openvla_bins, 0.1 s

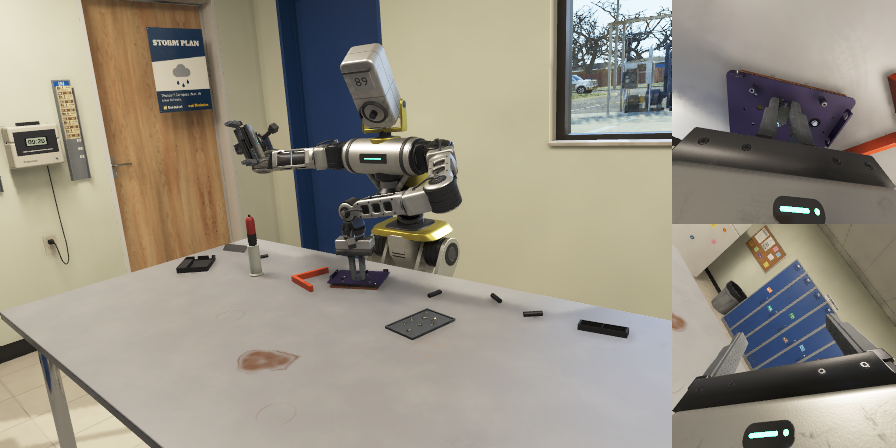R -287 -236 1505, -21 10 -97, -40 -92 -1, 110. L 68 157 1571, 11 95 28, -94 1 35, 16. Base. Camera 549, -9 -97 -23

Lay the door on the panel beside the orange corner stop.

129 142 130 144 142 108 255 128 128 128 128 128 128 0 128 128 128
